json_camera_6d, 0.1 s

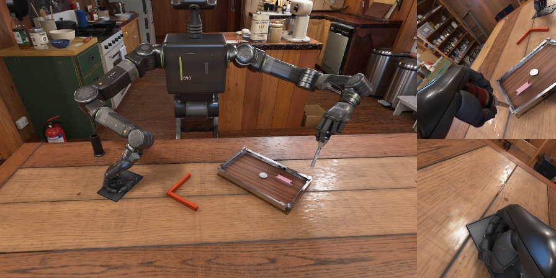R -330 200 901, 4 94 34, -98 11 -17, 4, tips 18 33 106, 18 61 108, 6 43 74, -10 40 66, -22 39 59. L 410 -4 869, -21 92 33, 71 -8 70, 26, tips 15 -25 124, 24 -64 125, 6 -67 125, -11 -44 56, -22 -42 51. Base. Camera 658, 0 -84 -54
{"right": {"position": [-0.330, 0.200, 0.901], "rotation": [0.200, 0.326, -0.924, -0.979, 0.107, -0.174], "gripper": 0.004, "thumb": [0.018, 0.033, 0.106], "index": [0.018, 0.061, 0.108], "middle": [0.006, 0.043, 0.074], "ring": [-0.010, 0.040, 0.066], "little": [-0.022, 0.039, 0.059]}, "left": {"position": [0.410, -0.004, 0.869], "rotation": [-0.668, -0.383, 0.639, 0.714, -0.084, 0.695], "gripper": 0.026, "thumb": [0.015, -0.025, 0.124], "index": [0.024, -0.064, 0.125], "middle": [0.006, -0.067, 0.125], "ring": [-0.011, -0.044, 0.056], "little": [-0.022, -0.042, 0.051]}, "base": [0.000, 0.000, 0.000]}

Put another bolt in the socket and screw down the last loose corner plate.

{"right": {"position": [-0.330, 0.201, 0.903], "rotation": [0.209, 0.326, -0.922, -0.977, 0.110, -0.182], "gripper": 0.004, "thumb": [0.018, 0.033, 0.106], "index": [0.018, 0.061, 0.107], "middle": [0.006, 0.043, 0.073], "ring": [-0.010, 0.041, 0.066], "little": [-0.021, 0.040, 0.059]}, "left": {"position": [0.410, -0.005, 0.868], "rotation": [-0.668, -0.382, 0.639, 0.714, -0.084, 0.695], "gripper": 0.011, "thumb": [0.015, -0.054, 0.113], "index": [0.022, -0.054, 0.122], "middle": [0.006, -0.054, 0.120], "ring": [-0.010, -0.044, 0.056], "little": [-0.021, -0.042, 0.051]}, "base": [0.000, 0.000, 0.000]}
